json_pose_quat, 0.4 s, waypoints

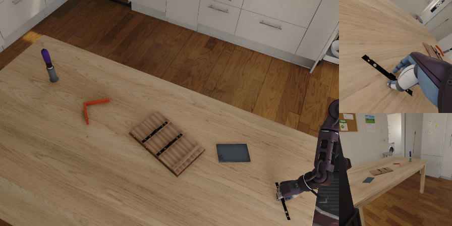R 353 -605 12, 0 0 -100, 8 -100 0, 13, tips 13 21 105, 13 57 105, 5 36 63, -8 34 56, -18 33 50. Base. Camera 844 -1159 1208, -62 5 -79, 1 100 6
{"arm": {"position": [0.353, -0.605, 0.012], "rotation": [0.000, 0.999, 0.041, 0.002], "gripper": 0.013, "thumb": [0.013, 0.021, 0.105], "index": [0.013, 0.057, 0.105], "middle": [0.005, 0.036, 0.063], "ring": [-0.008, 0.034, 0.056], "little": [-0.018, 0.033, 0.050]}, "base": [0.000, 0.000, 0.000]}

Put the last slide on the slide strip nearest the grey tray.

{"arm": {"position": [0.354, -0.605, 0.013], "gripper": 0.005, "thumb": [0.013, 0.027, 0.105], "index": [0.013, 0.053, 0.105], "middle": [0.005, 0.037, 0.063]}, "base": [0.000, 0.000, 0.001]}
